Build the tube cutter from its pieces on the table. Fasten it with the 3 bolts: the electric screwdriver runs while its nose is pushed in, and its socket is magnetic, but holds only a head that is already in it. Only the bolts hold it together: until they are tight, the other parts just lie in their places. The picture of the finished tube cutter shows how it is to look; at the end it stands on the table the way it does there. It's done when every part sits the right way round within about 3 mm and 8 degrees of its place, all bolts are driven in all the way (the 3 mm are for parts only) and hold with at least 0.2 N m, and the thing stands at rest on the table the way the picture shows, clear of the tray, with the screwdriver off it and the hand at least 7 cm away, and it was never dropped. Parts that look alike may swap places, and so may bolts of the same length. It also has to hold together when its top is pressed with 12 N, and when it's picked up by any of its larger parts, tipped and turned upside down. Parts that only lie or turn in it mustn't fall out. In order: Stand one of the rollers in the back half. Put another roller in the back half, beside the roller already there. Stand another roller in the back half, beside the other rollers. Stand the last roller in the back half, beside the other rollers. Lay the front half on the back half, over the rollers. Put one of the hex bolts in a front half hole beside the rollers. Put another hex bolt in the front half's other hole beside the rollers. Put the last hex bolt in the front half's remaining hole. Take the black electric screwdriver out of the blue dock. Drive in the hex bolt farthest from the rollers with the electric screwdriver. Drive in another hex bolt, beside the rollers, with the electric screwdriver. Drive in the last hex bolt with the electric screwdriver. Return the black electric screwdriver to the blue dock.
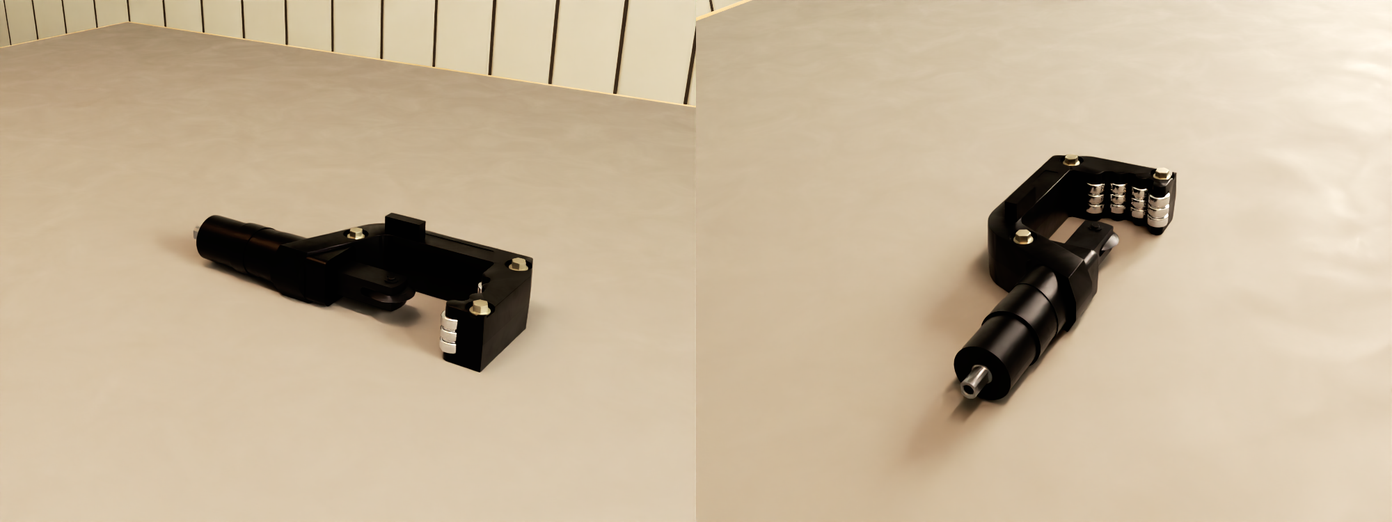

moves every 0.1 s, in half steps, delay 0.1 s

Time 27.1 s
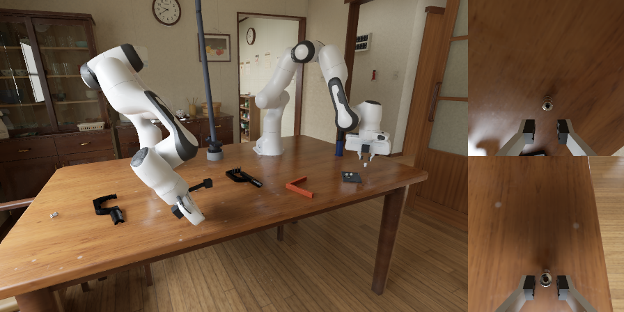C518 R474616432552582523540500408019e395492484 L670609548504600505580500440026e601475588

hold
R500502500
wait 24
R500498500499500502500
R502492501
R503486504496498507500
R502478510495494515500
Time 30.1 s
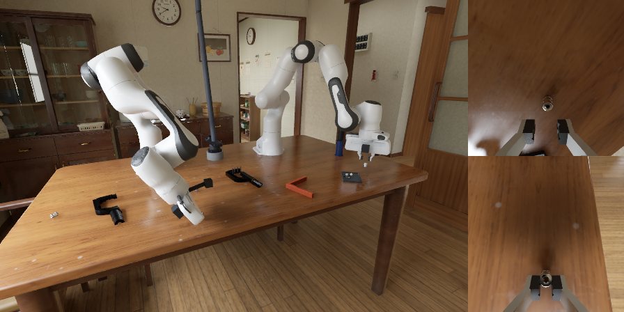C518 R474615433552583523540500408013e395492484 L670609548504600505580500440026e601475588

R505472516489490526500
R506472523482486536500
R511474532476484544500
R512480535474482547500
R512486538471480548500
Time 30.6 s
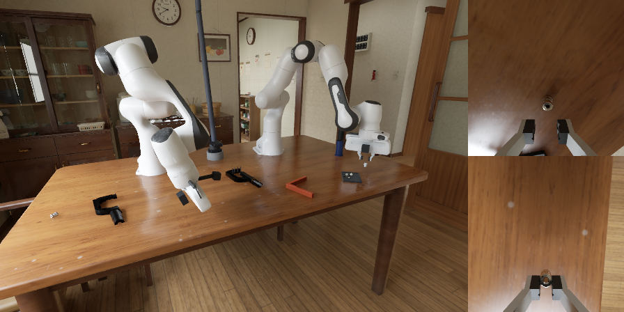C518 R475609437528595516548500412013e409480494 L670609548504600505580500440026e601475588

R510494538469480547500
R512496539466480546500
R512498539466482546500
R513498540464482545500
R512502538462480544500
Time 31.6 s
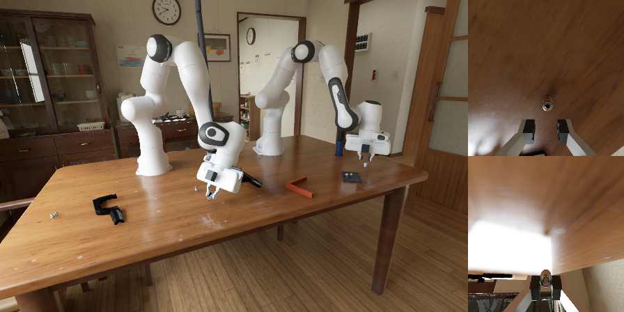C518 R480611456459580455574500433013e444477522 L670609548504600505580500440026e601475588

R504526513474488521500e551536532
R503520508482492513500
R503512504
R501506503
hold
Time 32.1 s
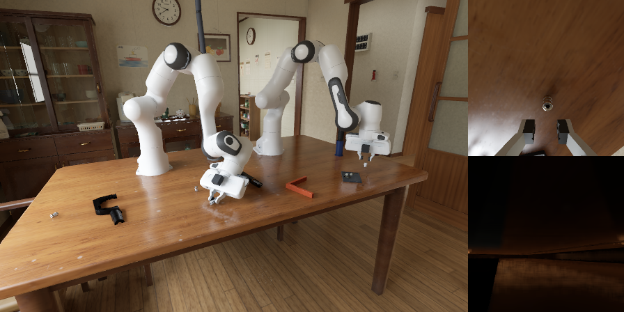C518 R481616458453561437580500440013e455485529 L670609548504600505580500440026e601475588

R500502500500500500514
R500502500500500500513
R500500500
hold
hold
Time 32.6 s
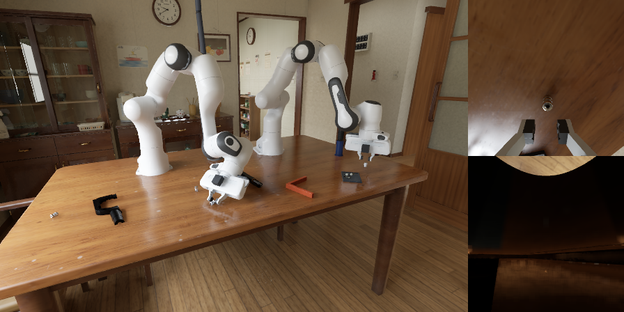C518 R481617459453561437580500440026e456485529 L670609548504600505580500440026e601475588

hold
R500500500503500499500
R500500500507500495500
R500500500514500489500
R498502499525500481500
R496502498535502475500
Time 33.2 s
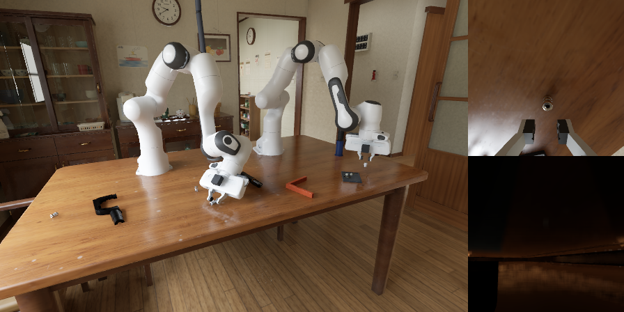C518 R482617459455566440580500440026e454484527 L670609548504600505580500440026e601475588

R497500496543502468500
R501502498547500463500
R500500496550500463500
R499500497550500463500
R497500496547502463500
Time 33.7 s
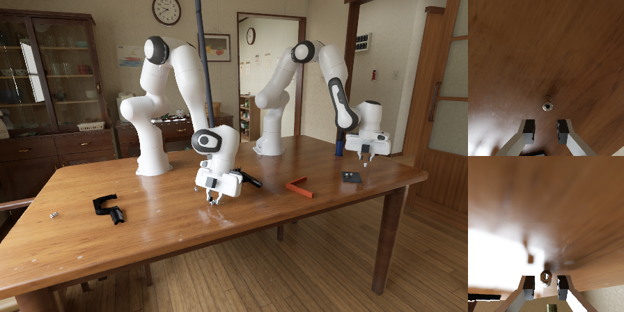C518 R482617459477593470580501440026e440478515 L670609548504600505580500440026e601475588

R499502497547502463500
R498502499550502463500
R498502499550502463500
R501500498548500462500
R501498498547500463500
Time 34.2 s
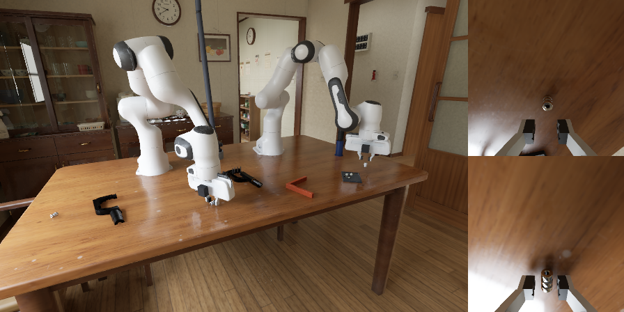C518 R481618459507599512580502440026e418480497 L670609548504600506580500440026e601475587

R499498497544502466500
R501498498537502471500
R501498498526502479500
R500498500515500488474
hold
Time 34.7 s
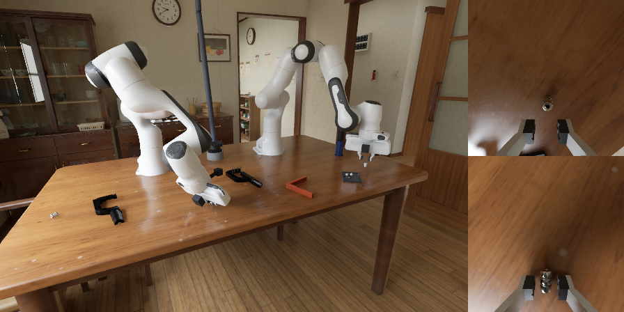C518 R481617459531585543580501440026e398491484 L670609548504600506580500440026e601475588

hold
hold
hold
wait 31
R500498500
R500492500
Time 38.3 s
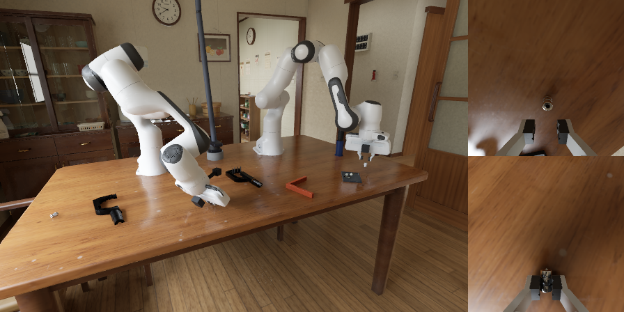C518 R481617459533582546580500441013e396492483 L670609548504600505580500440026e601475588

R501482503
R505470507496502503500
R514460516492504507500
R526448529482508513500
R537444541477510520500
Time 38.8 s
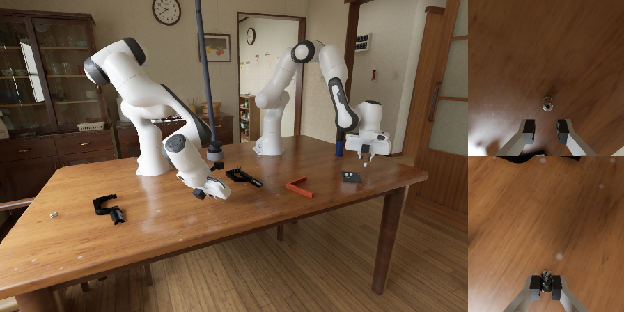C518 R483610461532585541579501438013e397487487 L670609548504600505580500440026e601475588

R552444553470512525500
R560450559467514530500
R563458565466514532500
R565470566466514532500
R567482572468514533500
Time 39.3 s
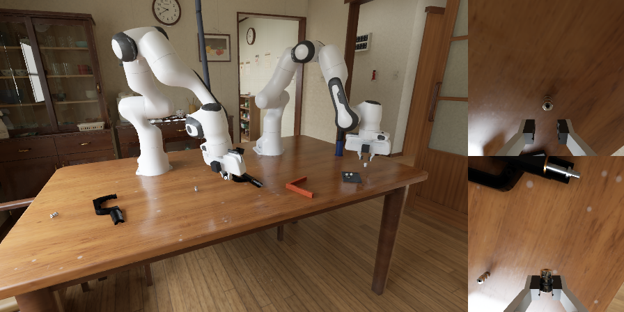C518 R497598475512598513570501428013e415470508 L670609548504600505580500440026e601475588

R570492575469514536500
R570498575469514536500
R570502575469514536500
R567502576470514537500
R567508576472514538500
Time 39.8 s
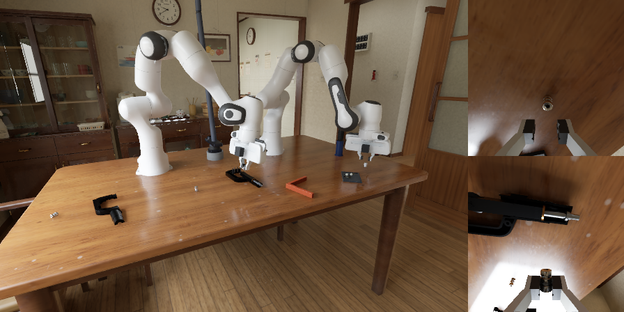C518 R515596494481597487559501419013e434470522 L670609548504600505580500440026e601475588

R566520573473514540500
R561536571475514541500
R558552567475514541500
R554562563476512539500
R546564559478512538500
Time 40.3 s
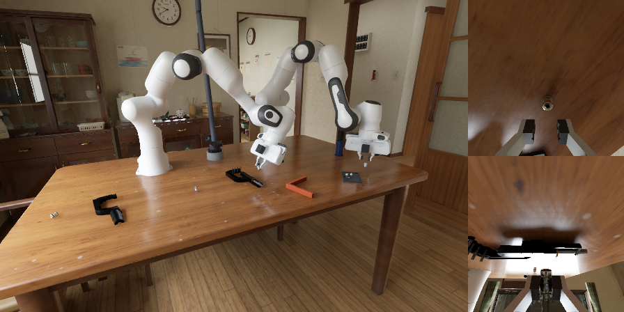C518 R531604513447580473547501411013e458489529 L670609548504600505580500440026e601475588

R538556553482510536500
R528546539487508527500
R516536526490504520500
R508522511495502511500
R500514504
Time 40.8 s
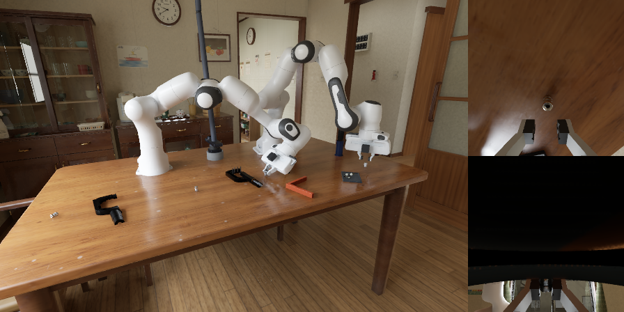C518 R540615524428562469540500408013e475521540 L670609548504600505580500440026e601475588

R499504497
R500504500500500500514
R500502500500500500513
hold
hold
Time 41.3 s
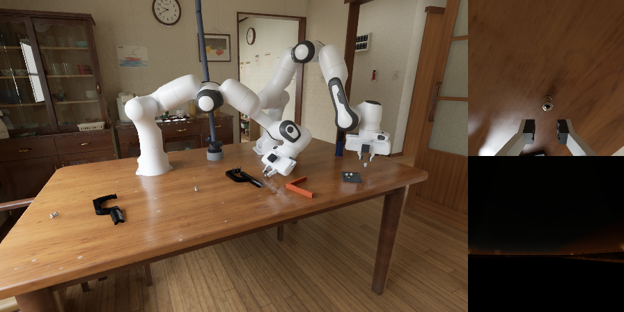C518 R540616524427561469540500408026e476524541 L670609548504600505580500440026e601475588

R500498500501500498500
R500498500504500493500
R501498498508500484500
R501500498512500472500
R503498499518500460500
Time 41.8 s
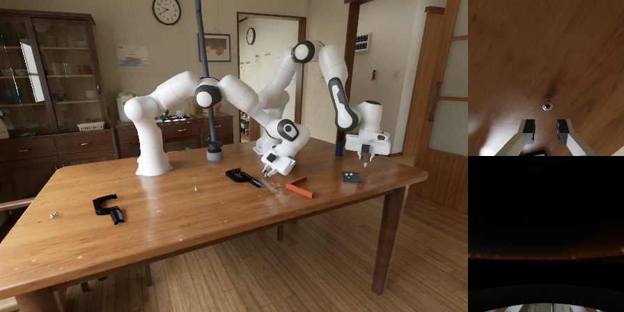C518 R540616523432568471540500408026e475519539 L670609548504600505580500440026e601475588

R504496502523500449500
R502494501526502444500
R501496503527502442500
R502498501527502442500
R502498501524500447500
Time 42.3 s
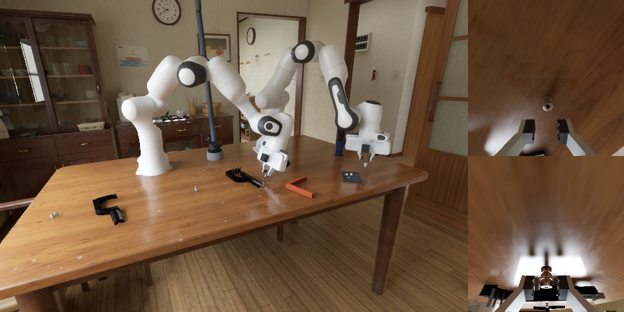C518 R540616524470594487540500408026e462495528 L670609548504600505580500440026e601475588

R502500501520500456500
R504500502515500470500
R503500499510502480474
hold
R500502500502500496500
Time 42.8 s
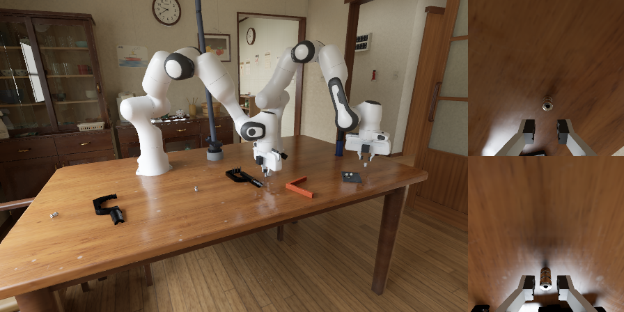C518 R541615524499600499539500408025e454488521 L670609548504600505580500440026e601475588

hold
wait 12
R500500500
R500496500
R499490502
R492478507500506500500
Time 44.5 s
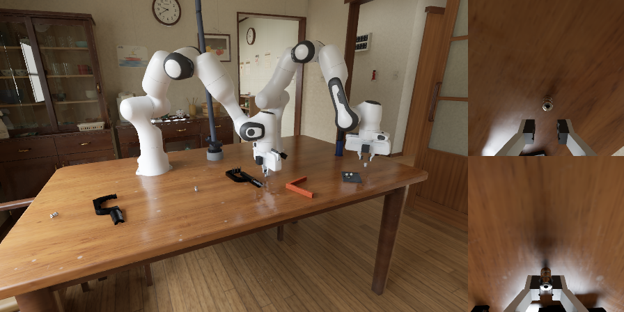C518 R541615524500600500539500408013e453487520 L670609548504600505580500440026e601475588

R481470511500512500500
R463466520500524500500
R444468528502536501500
R426472537502548501500
R415476540501554503500
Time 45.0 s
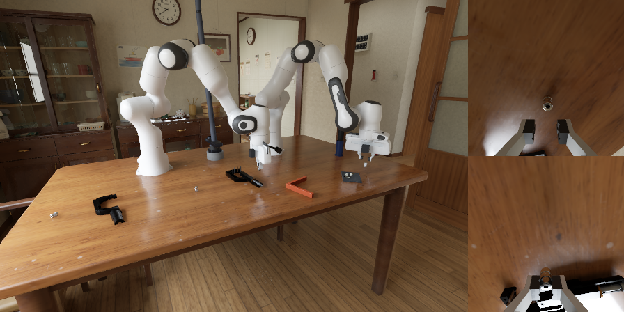C518 R532607529501600500518500402013e447479525 L670609548504600505580500440026e601475588

R415482540499554502500
R423486537499550502500
R440494530501538503500
R461502520501526503500
R478506509501514503500
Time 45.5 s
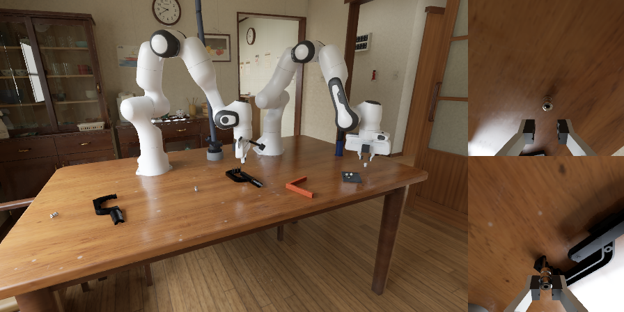C518 R513603538500600500476500403013e437467535 L670609548504600505580500440026e601475588

R491508504
R499504502500500500500
R499502502
hold
hold
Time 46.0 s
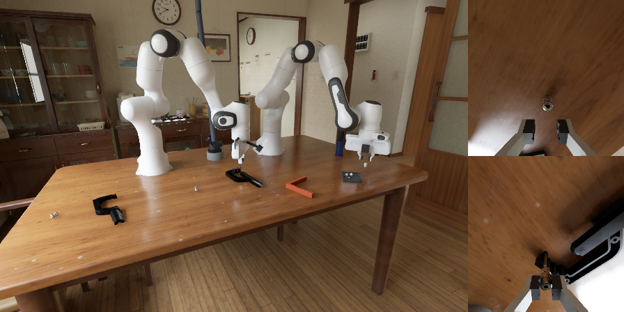C518 R511605539499600500472500404013e437467536 L670609548504600505580500440026e601475588

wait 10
R500502500500500500508
R500504500
R500506500
R500506500
R500508500
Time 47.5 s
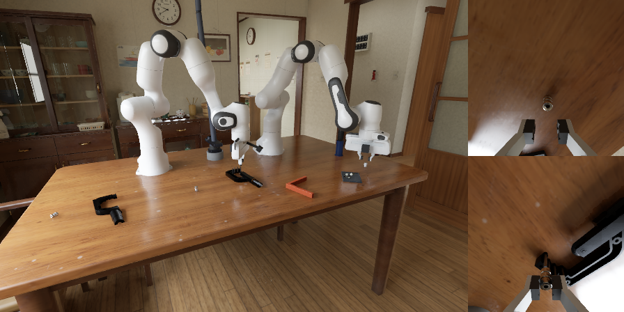C518 R511606539499600500472500404013e437467536 L670609548504600505580500440026e601475588

R500508500
R500506500
R500504500
hold
R500504500
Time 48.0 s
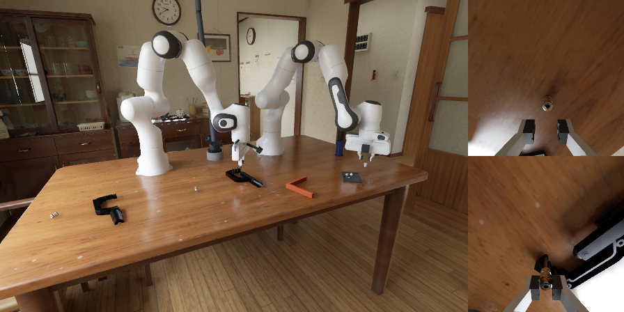C518 R511607539499600500472500404013e438468535 L670609548504600505580500440026e601475588

hold
hold
R499502502
hold
R498502499
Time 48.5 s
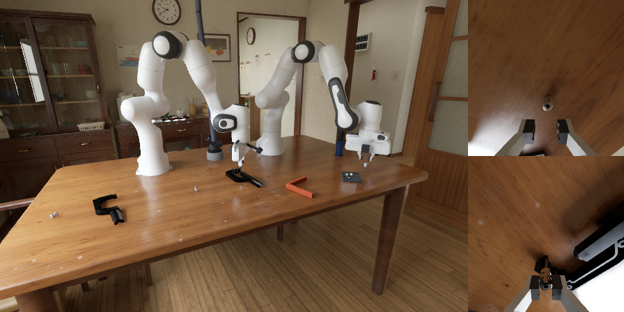C518 R511608539499600500472500404013e439468535 L670609548504600505580500440026e601475588

R499502497
R501504498
hold
R502502501
R499502502
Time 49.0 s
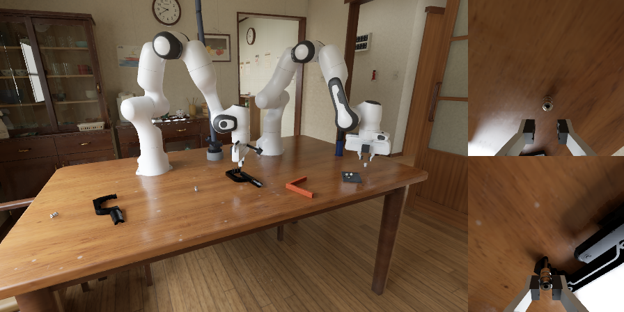C518 R511608539499600500472500404013e440469535 L670609548504600505580500440026e601475588

hold
R498502499
hold
R500502500
R500502500
hold
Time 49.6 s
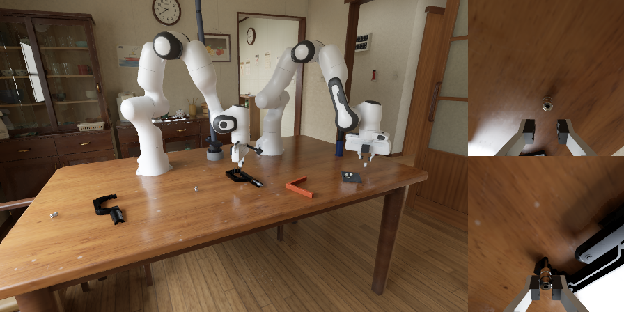C518 R511609539499600500472500404013e440469535 L670609548504600505580500440026e601475588

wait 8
R500500500500500500509
R500502500
R500506500
R500510500
R500512500
R500514500
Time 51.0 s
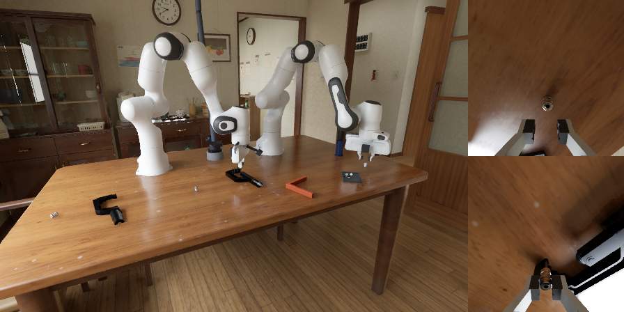C518 R511610539499600500472500404014e441470535 L670609548504600505580500440026e601475588

R500516500
R500514500
R500508500
R500504500
hold
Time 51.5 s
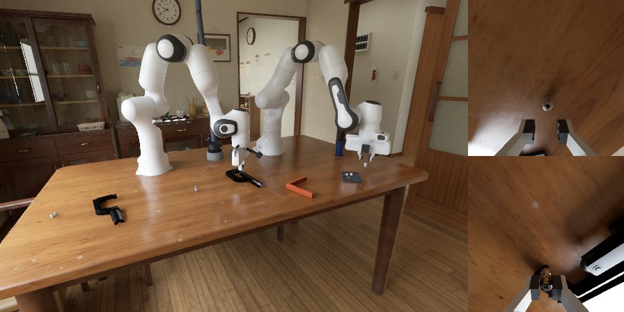C518 R510614539499600500472500404014e443472534 L670609548504600505580500440026e601475588

hold
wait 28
R500500500500500500514
R500500500500500500505
hold
hold
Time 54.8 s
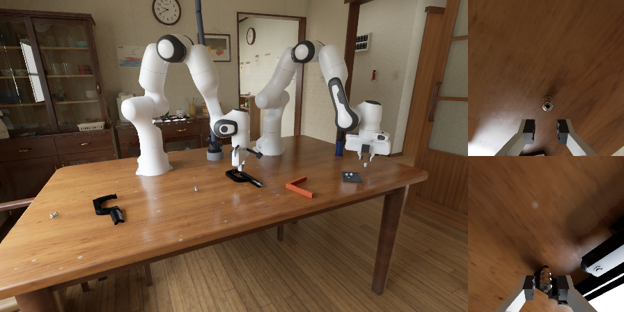C518 R510614539499600500472500404028e444472534 L670609548504600505580500440026e601475588

hold
hold
hold
R500494500
R498486499500500500507
R491478491500496500500
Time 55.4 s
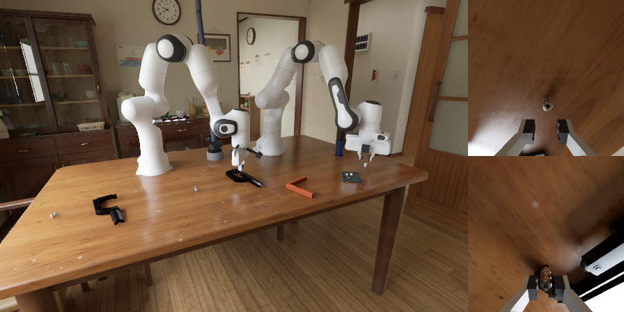C518 R510613539499600500472500404019e443472534 L670609548504600505580500440026e601475588

R481476479500488500500
R467478463500478500500
R450484448500470500500
R435494434502462501500
R428500426502456501500
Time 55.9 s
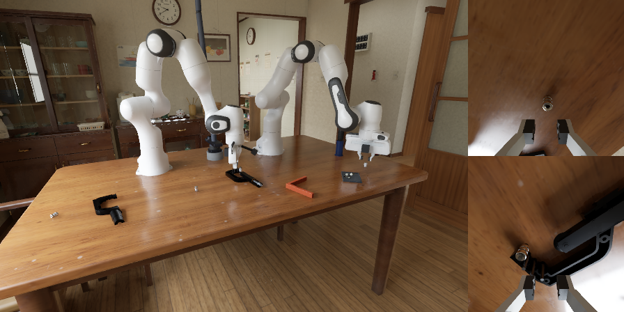C518 R502608530500600500490500401026e435467533 L670609548504600505580500440026e601475588

R423504421500454500500
R423504421500454500500
R426504420499454502500
R428502421499454502500
R424502419500456500500
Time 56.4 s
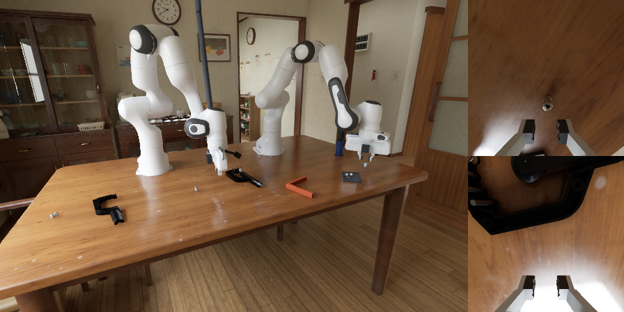C518 R482608510500600500533500405026e424464526 L670609548504600505580500440026e601475588

R423500421500456500500
R430502429499460502500
R442502437499464502500
R456502453500474500500
R472502470500484500500
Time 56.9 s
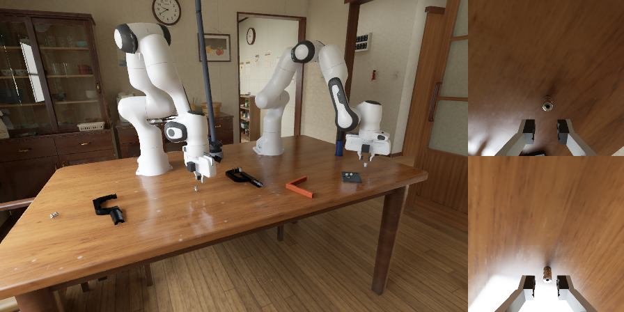C518 R465609492500600500565500424026e414463520 L670609548504600505580500440026e601475588

R487500487
R496500496499498502500
hold
hold
hold
